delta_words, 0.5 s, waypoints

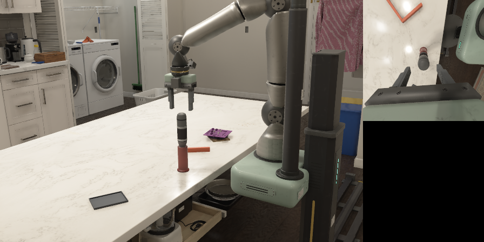R -11 346 1401, 0 100 0, 89 0 -46, 69. Base. Camera 604, -1 28 96, 100 3 0

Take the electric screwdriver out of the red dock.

R down 93 near 1 close 17 B500500500
